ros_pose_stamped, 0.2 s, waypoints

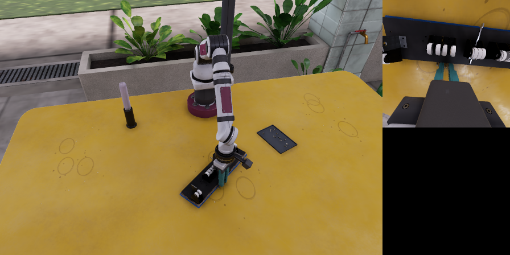R 466 -32 19, 0 1 -100, -65 76 1, 11. Camera 1053 -237 860, -73 11 -68, 18 98 -2
pose: {position: {x: 0.4658, y: -0.0316, z: 0.0194}, orientation: {x: -0.346, y: 0.938, z: 0.003, w: 0.001}}
gripper: {position: 0.0112}

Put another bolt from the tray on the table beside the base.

pose: {position: {x: 0.4632, y: -0.0118, z: 0.0313}, orientation: {x: -0.410, y: 0.912, z: 0.003, w: 0.000}}
